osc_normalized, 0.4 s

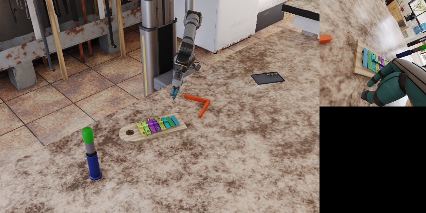R 361 -352 72, -18 -10 -98, 54 -84 -1, 5, tips 13 27 105, 13 51 106, 5 37 62. Base. Camera 1354 -1260 967, -63 52 -58, 65 76 -3

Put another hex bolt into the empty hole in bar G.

[-0.084, 0.483, 0.019, 0.041, -0.067, 0.041, 0.89, 0.000, 0.000, 0.000, 0.000, 0.000, 0.000, 0.000, 0.000, 0.000, 0.000, 0.000, 0.000]
